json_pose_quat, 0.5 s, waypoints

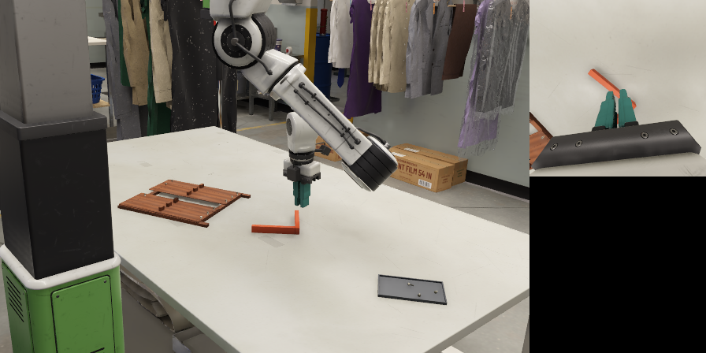R 636 121 76, 10 3 -99, 16 -99 -1, 10. Base. Camera -409 -952 644, 61 72 -32, 77 -64 3
{"arm": {"position": [0.636, 0.121, 0.076], "rotation": [0.011, -0.996, -0.078, -0.049], "gripper": 0.010}, "base": [0.000, 0.000, 0.000]}

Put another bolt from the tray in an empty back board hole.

{"arm": {"position": [0.638, 0.023, 0.078], "rotation": [-0.001, -0.968, 0.249, -0.020]}}
